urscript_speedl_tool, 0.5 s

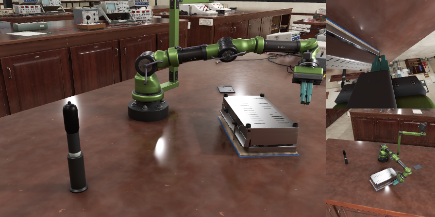R 508 358 1034, -21 76 -62, 95 0 -32, 6. Camera 479, 0 35 94, 100 0 0

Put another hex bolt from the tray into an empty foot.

speedl(in_tool([-0.198, 0.012, 0.126, 0.07, -0.29, 0.07]), a=5)
rq_move(255)
